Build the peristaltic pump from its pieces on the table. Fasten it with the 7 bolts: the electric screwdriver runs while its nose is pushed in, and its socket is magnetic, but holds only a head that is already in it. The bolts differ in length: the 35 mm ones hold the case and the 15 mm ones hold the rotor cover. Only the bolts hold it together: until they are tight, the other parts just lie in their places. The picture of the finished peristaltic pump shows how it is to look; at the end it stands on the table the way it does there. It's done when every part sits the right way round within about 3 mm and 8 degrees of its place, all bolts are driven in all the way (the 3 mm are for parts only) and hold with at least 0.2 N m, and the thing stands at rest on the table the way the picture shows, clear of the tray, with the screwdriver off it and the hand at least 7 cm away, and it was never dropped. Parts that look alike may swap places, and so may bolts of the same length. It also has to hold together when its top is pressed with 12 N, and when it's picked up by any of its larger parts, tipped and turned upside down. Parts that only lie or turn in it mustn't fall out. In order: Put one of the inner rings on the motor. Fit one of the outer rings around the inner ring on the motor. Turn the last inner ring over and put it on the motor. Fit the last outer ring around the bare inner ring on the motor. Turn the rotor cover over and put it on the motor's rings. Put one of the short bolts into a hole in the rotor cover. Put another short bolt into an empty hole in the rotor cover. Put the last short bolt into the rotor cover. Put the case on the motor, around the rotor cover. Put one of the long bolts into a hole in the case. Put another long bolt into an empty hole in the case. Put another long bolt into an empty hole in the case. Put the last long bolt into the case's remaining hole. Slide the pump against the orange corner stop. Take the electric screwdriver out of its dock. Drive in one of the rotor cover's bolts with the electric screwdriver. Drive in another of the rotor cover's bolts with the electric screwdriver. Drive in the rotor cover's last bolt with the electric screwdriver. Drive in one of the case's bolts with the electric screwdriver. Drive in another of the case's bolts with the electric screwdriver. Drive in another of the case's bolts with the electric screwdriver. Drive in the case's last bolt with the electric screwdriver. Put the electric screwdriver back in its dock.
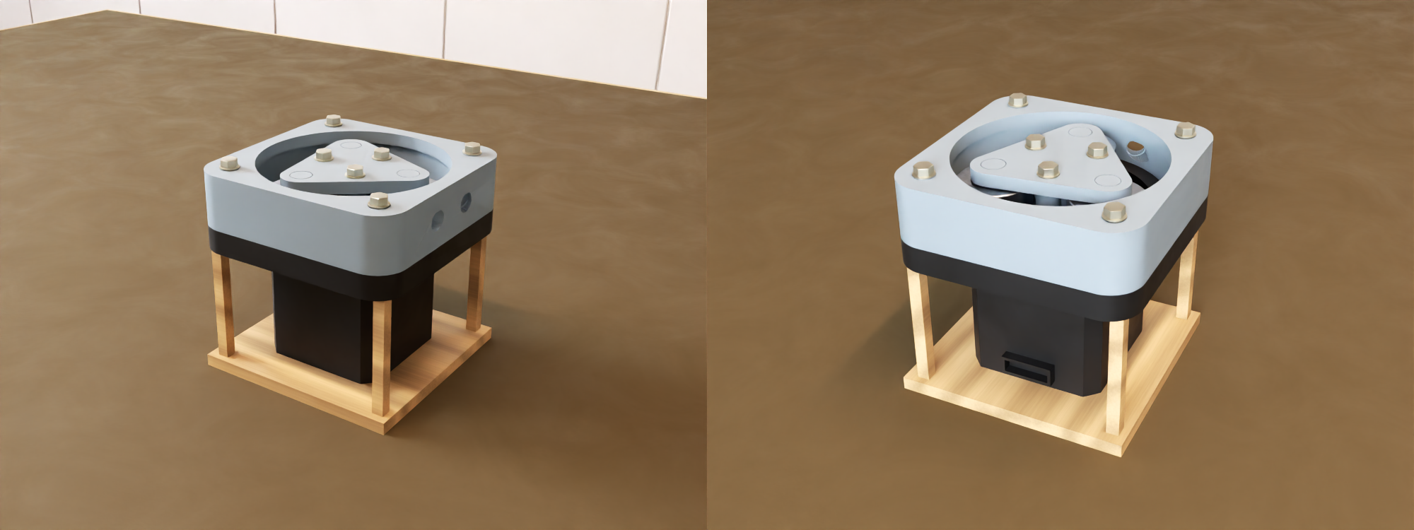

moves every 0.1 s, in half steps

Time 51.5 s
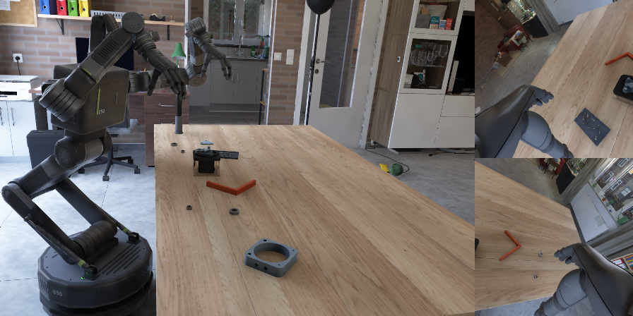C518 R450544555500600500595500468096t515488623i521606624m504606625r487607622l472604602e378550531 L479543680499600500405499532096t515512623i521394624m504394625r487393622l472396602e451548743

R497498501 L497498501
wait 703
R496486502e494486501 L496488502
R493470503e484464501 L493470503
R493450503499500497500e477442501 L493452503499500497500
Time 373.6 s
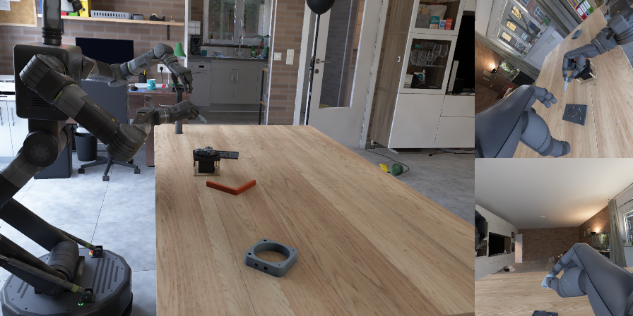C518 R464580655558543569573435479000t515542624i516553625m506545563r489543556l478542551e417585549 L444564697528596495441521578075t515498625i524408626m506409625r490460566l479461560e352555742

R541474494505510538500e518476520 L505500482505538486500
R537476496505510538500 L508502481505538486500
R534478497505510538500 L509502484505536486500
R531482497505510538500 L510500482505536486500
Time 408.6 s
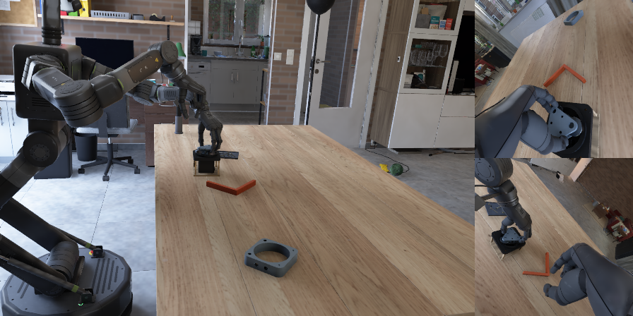C518 R469562567500600500585500553011t515529625i515566625m506543574r490540566l478539559e405544495 L479604616499600500426500567053t515489625i524419625m506422625r490457556l478458551e403565683

hold
hold
Lt499491499
Li499505500
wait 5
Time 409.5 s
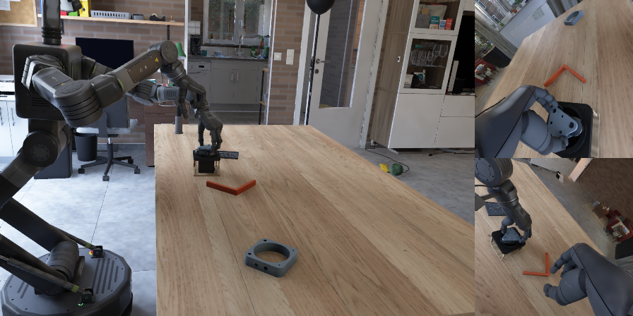C518 R469562567500600500585500553011t515529625i515566625m506543574r490540566l478539559e405544495 L479604616500600500426500567053t515488624i524419625m506422625r490457556l478458551e403565683

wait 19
Lt498490499
hold
Lt499491499
hold
hold
hold
hold
hold
hold
hold
Lt499494500i500503500m500503499
Lt500499500i500501500m500501500
Lt500501500i500499500m500499500
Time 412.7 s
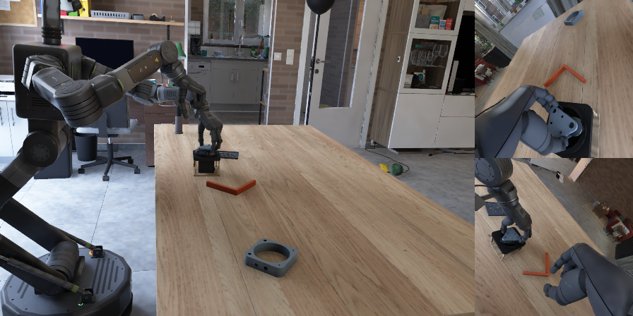C518 R469562567500600500585500553011t515529625i515566625m506543574r490540566l478539559e405544495 L479604616500600500426500567054t515490624i524419625m506422625r490457556l478458551e403565683

Lt500501500i500498500m500498500
Lt500502500i500498500m500498500
Lt500502500i500497500m500497500
Lt500505500i500495500m500493500r500501502l500501501
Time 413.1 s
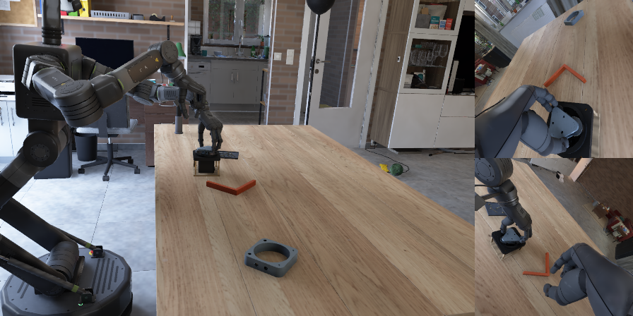C518 R469562567500600500585500553011t515529625i515566625m506543574r490540566l478539559e405544495 L479604616500600500426500567059t515492624i524416625m506419625r490457556l478458551e403565683

Lt500503500i499496500m500493500r500500504l501503503
Lr500501504l500501504
Lr500503504l500501503
Lr500503504l500501506
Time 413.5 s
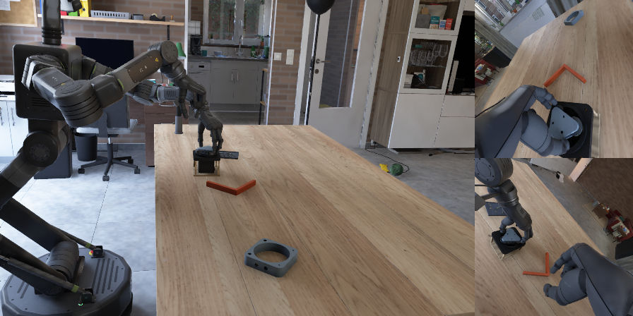C518 R469562567500600500585500553011t515529625i515566625m506543574r490540566l478539560e405544495 L479604616500600500426500567067t515494624i524413625m506413625r490459561l478460555e403565683

Lr500501505
hold
Lt500499500r500500502
Lr500500501
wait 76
L498496503
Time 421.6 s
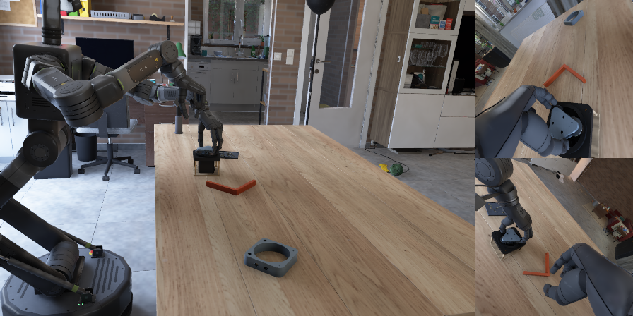C518 R469562567500600500585500553011t515529625i515566625m506543574r490540566l478539560e405544495 L479604616500600500426500567066t515494624i523413625m506413625r490460566l478461559e403565683

L498494503
L499488502
L497480501
L498470499
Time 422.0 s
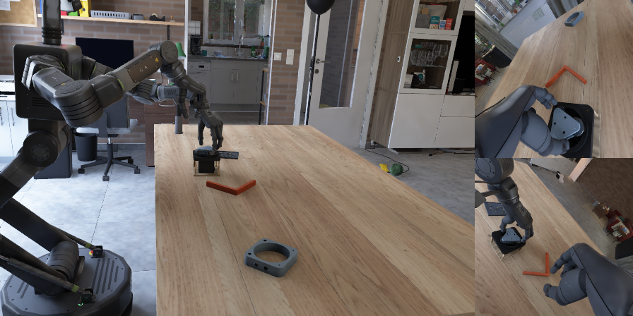C518 R469562567500600500585500553011t515529625i515566625m506543574r490540566l478539559e405544495 L479602616500600500426500567066t515494624i523413625m506413625r490460566l478461559e403564683

L499460502
L499450502
L497444501
L498440499
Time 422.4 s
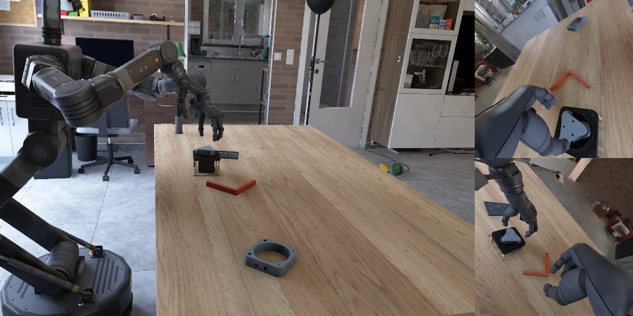C518 R469562567500600500585500553011t515529625i515566625m506543574r490540566l478539559e405544495 L480592616500600500426500567066t515494624i523413625m506413625r490460566l478461559e405560683

L496446499
L497454501
L498468503
L499478502
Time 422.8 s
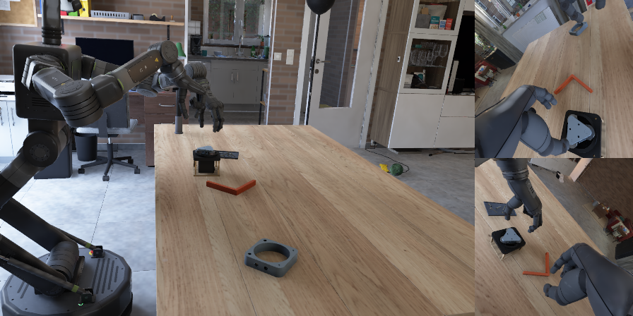C518 R469562567500600500585500553011t515529625i515566625m506543574r490540566l478539559e405544495 L480584616500600500426500567066t515494624i523413625m506413625r490460566l478461559e406555683

hold
hold
L496498502
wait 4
Lt500503500i499496500m500509498
Lt500510500i496489500m499526486
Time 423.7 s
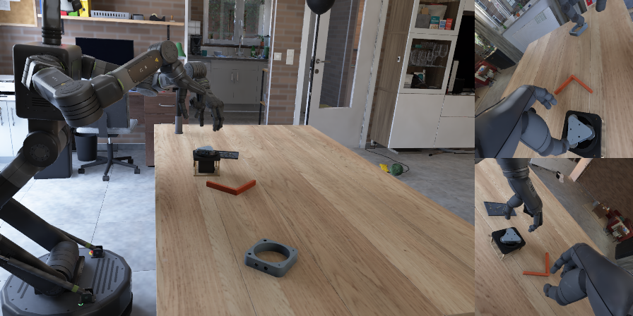C518 R469562567500600500585500553011t515529625i515566625m506543574r490540566l478539559e405544495 L479583616500600500426500567066t515494624i523412626m506415625r490460566l478461559e406555683

Lt500515499i494485499m499541463
Lt500515499i493487498m500531457
Lm501515470
hold
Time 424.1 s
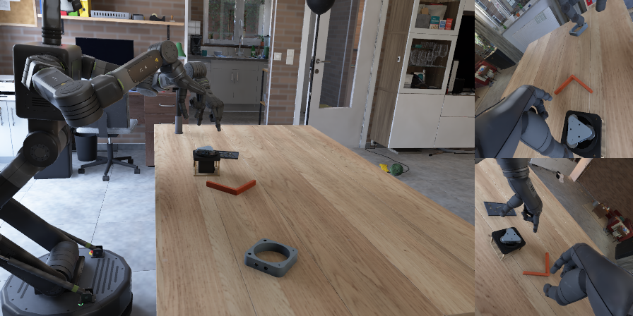C518 R469562567500600500585500553011t515529625i515566625m506543574r490540566l478539559e405544495 L479583616500600500426500567071t515511623i516395624m506456581r490460566l478461559e406555683

Lm501501494
hold
Lm500500497
Lt500495502i500506502
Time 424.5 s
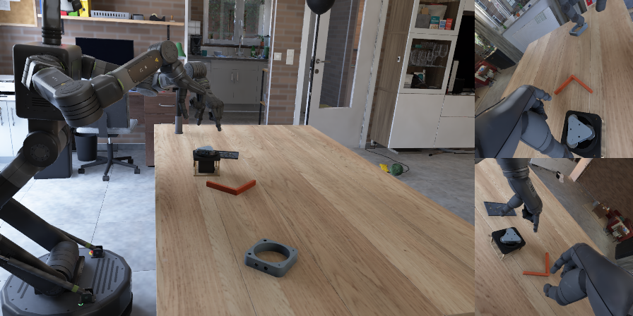C518 R469562567500600500585500553011t515529625i515566625m506543574r490540566l478539559e405544495 L479583616500600500426500567072t515512623i515395624m506457575r490460566l478461559e406555683

L497500508500496500500t500489502i500511502
L497504515500492500500t500488501i500515500
L498510528500488500500t500489500i500511496
L497516539500482500500i500509490
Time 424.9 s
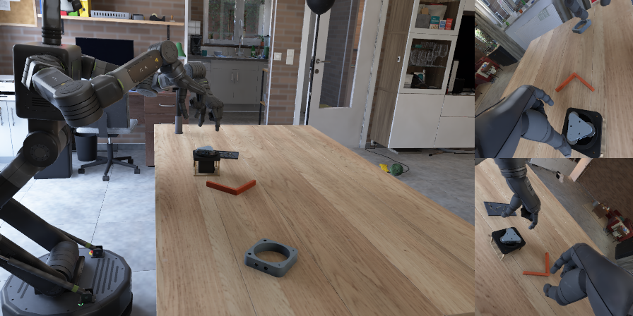C518 R469562567500600500585500553011t515529625i515566625m506543574r490540566l478539559e405544495 L479584619499600500423500564051t515500626i515411624m506457575r490460566l478461559e406556685

L496522555500476500500i501511483
L495528567500470500500t500499497i501511486e480516547
L494532576500464500500t500495493i501510493
L495534581500462500500t501489485i501510499
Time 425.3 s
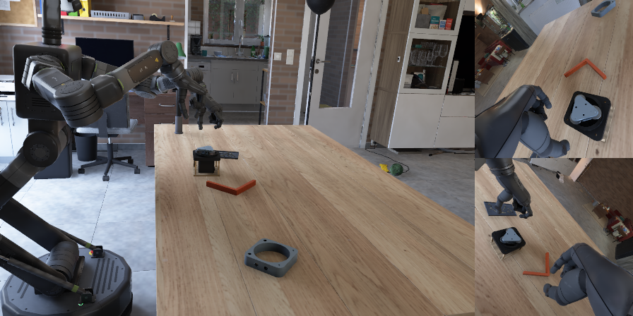C518 R469562567500600500585500553011t515529625i515566625m506543574r490540566l478539559e405544495 L479590630499600500413500549040t515495624i516423608m506457575r490460566l478461559e401560695

L495536581500462500500t500489484i501512500
L493540580500462500500t500491489i501511500
L490540581500462500500t501491495i501505500
L490538581500464500500t501490499i500504500
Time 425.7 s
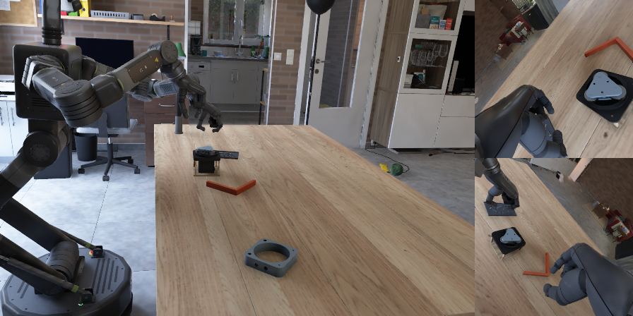C518 R469562567500600500585500553011t515529625i515566625m506543574r490540566l478539559e405544495 L478599648499600499402500520019t516481607i518437608m506457575r490460566l478461559e395565703

L491536584500462500500t501490500i500502500
L492534582500462500500t501491500
L495534581500462500500t500500499i500503499m500500499e476510525
L496536580500464500500t500497497i501508496m500500497r500500498l501499498
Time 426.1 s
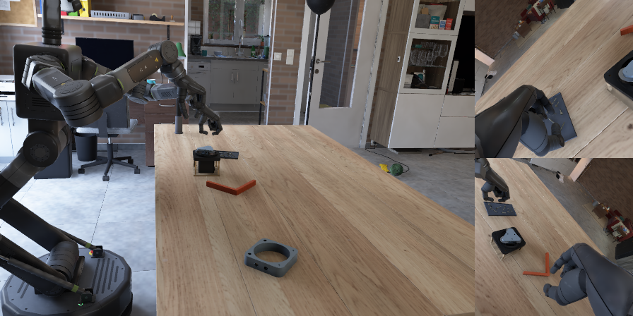C518 R469562567500600500585500553011t515529625i515566625m506543574r490540566l478539559e405544495 L477607665499600499400499493007t517470607i518439608m506457574r490460566l478461559e389569710

L495538577502464501500t501492495i503512493m500500497r500500497
L493542573502466501500t502487495i503512493m500500497r500500497l501500497
L494544564500470500500t500504502i498493503m500500499r500500499l500501500
L496544551500478500500t500503504i497489506m500500503r500500502l500500502
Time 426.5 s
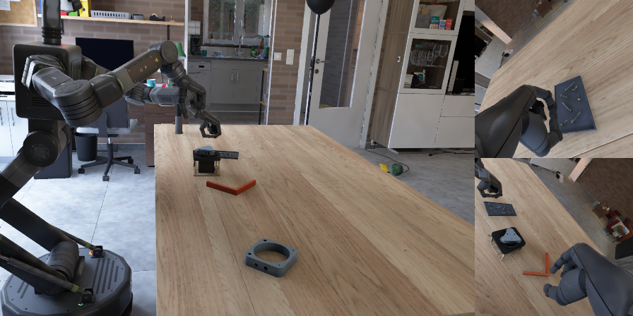C518 R469562567500600500585500553011t515529625i515566625m506543574r490540566l478539559e405544495 L477614679499600499404499471000t518463603i522450602m506457571r490460563l479461557e385572712

L498542535500484500500t499503503l500500502
L499536519501490498500r500500502l500500502
L497528508r500500502
L496520502r500500501
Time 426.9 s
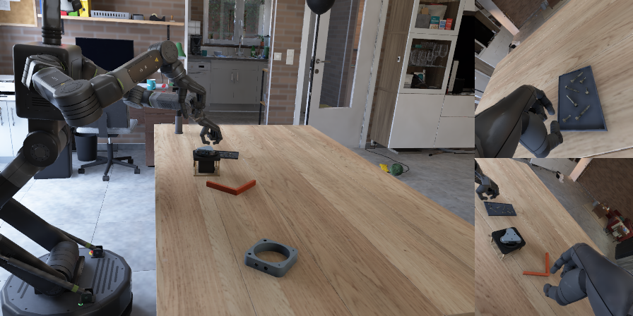C518 R469562567500600500585500553011t515529625i515566625m506543574r490540566l478539559e405544495 L477623685499600499408499461003t517466606i518439608m506457574r490460565l479461559e384575712

L497510501
hold
L500498500
hold
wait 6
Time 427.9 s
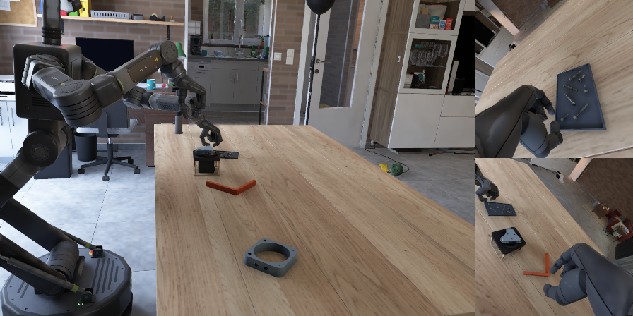C518 R469562567500600500585500553011t515529625i515566625m506543574r490540566l478539560e405544495 L477625685500600499408499461003t517466606i518439608m506457574r490460566l479461560e384576711

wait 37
L497498501500498500500
L498500499500494500500
L499504497500490500500
L501506496500484500500
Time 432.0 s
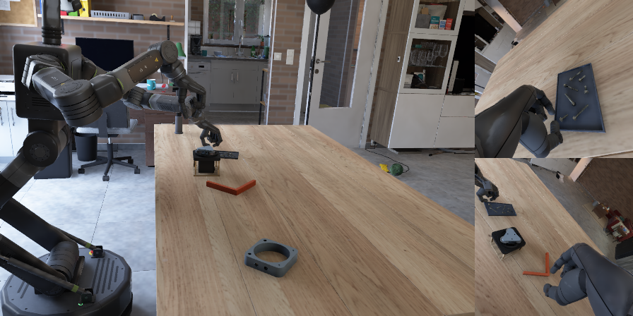C518 R469562567500600500585500553011t515529625i515566625m506543574r490540566l478539559e405544495 L477626685499600499409499458003t517466606i518439608m506457574r490460566l479461560e384576710

L500506493500482500500
L500506493498482499500
L501506496500482500500e513500485
L502506494500484500500
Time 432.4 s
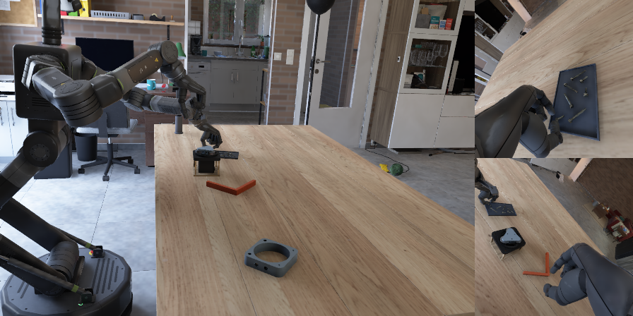C518 R469562567500600500585500553011t515529625i515566625m506543574r490540566l478539559e405544495 L478628683499600499416499445003t517466606i518439608m506457574r490460566l479461560e386577707

L502506497500488500500
L498510499500494500500
L497510501
L499508502
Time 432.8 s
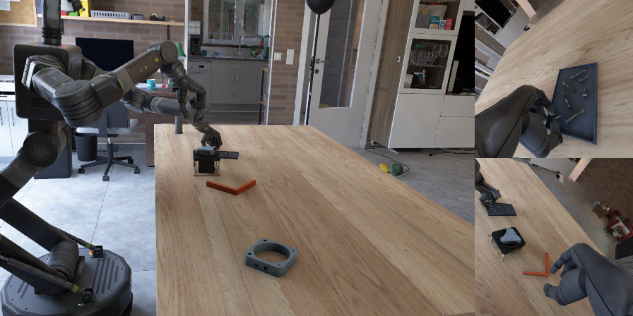C518 R469562567500600500585500553011t515529625i515566625m506543574r490540566l478539559e405544495 L478630682499600499419499442003t517466606i518439608m506457574r490460566l479461560e387578705

L499506502
L499504502
L497502501
L497502501
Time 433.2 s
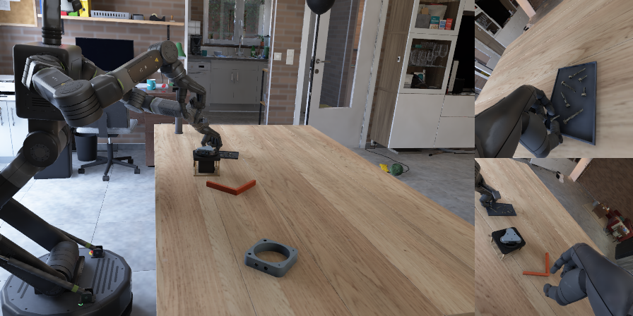C518 R469562567500600500585500553011t515529625i515566625m506543574r490540566l478539559e405544495 L478631682499600499419499442003t517466606i518439608m506457574r490460566l479461560e387578704

L499502502
L499502502
L499498502
hold
Li499500500
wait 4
Lt500499500i500501500
Li500502499
L498500503t501496498i501504498m500500498r500500498l500499498
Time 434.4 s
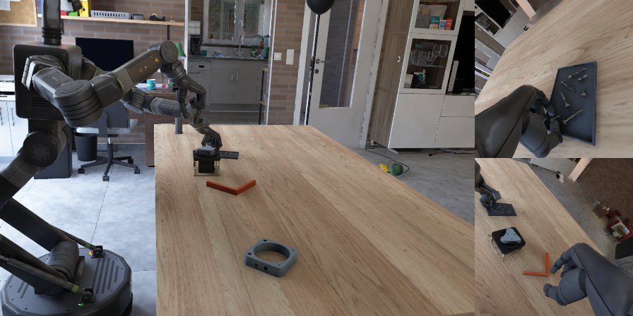C518 R469562567500600500585500553011t515529625i515566625m506543574r490540566l478539559e405544495 L478631682499600499419499442002t517466606i518441607m506457574r490460566l479461560e387578704

Lt501495498i501504498m500500497r500500497l501500497
L497502501t500497499m500500497r500500497l501500497
Lt500498500i500502500m500500497r500500497l501500497
Lt500498500i500502500m500500497r500500497
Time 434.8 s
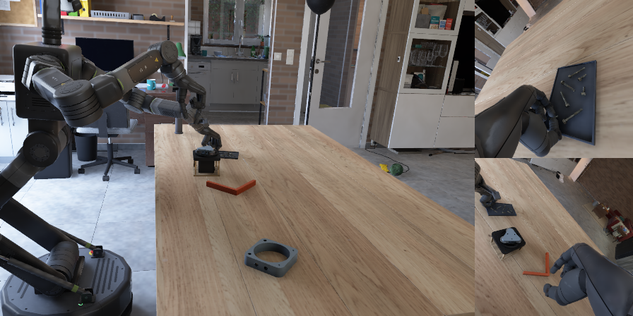C518 R469562567500600500585500553011t515529625i515566625m506543574r490540566l478539559e405544495 L478632682499600499419499442000t518461605i519445606m506457570r490460562l479461556e387579704

L499500502m500500497r500500497l500500498
Lt500498499i500502500m500500497r500500497l500500498
L499500502t500498499i500502500m500500497l500500498
Lt500498500m500500497r500499498l500499498
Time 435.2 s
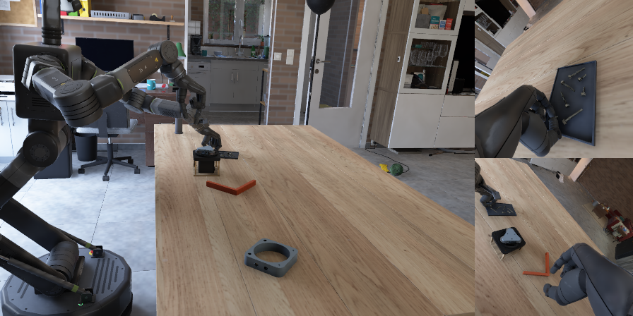C518 R468562567500600500585500553011t515529625i515566625m506543574r490540566l478539559e405544495 L478632682499600499419499442000t518460604i519446606m506457566r490460559l479460553e387579704

L497502501t500499500i500501500m500499498
Lr500498499
Lt500497499i500502499l500499500
Lm500499499r499499499l500499499
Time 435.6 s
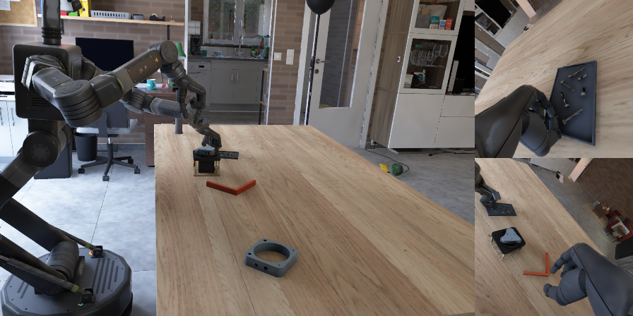C518 R469562567500600500585500553011t515529625i515566625m506543574r490540566l478539559e405544495 L478632682500600499419499442000t518460605i519446606m507456564r490458558l479459552e387579704

Li500503499r499499499
hold
Lm500500499r500499499
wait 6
Le478568444
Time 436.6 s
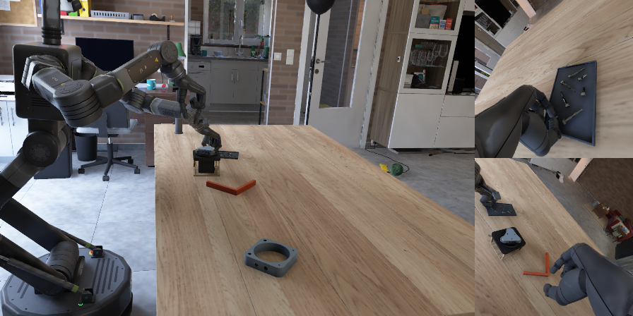C518 R469562567500600500585500553011t515529625i515566625m506543574r490540566l478539559e405544495 L478632682500600499419499442000t518460605i519446606m507455563r490457556l478459551e387579704

hold
L492504504i501504498
hold
hold
